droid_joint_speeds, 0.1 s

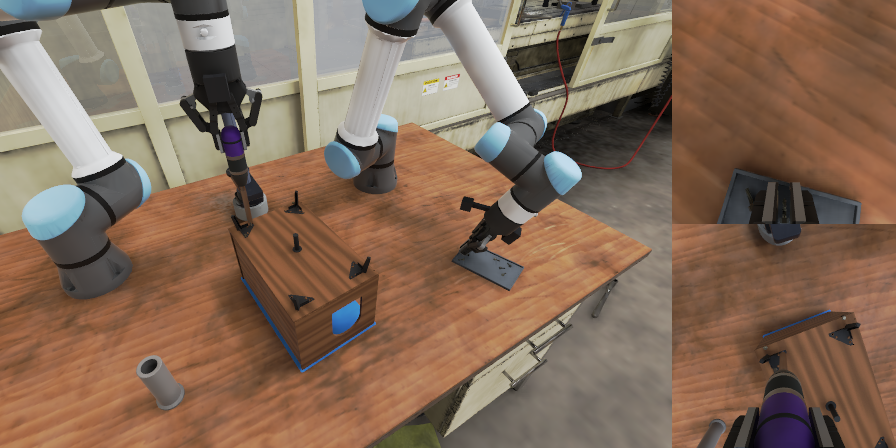R joints 40 -14 99 85 90 56, 270 -66 1129, 0 1 -100, 27 96 1, 34. L joints -21 16 119 110 85 10, 477 417 795, -36 -23 -91, -54 84 0, 8. Camera 861 -183 1394, -67 38 -64, 50 87 -2

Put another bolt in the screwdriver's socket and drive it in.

[0.01, 0.01, 0.03, 0.04, 0.00, 0.01, 0.72, 0.00, 0.04, 0.01, 0.05, 0.00, 0.00, 0.89]
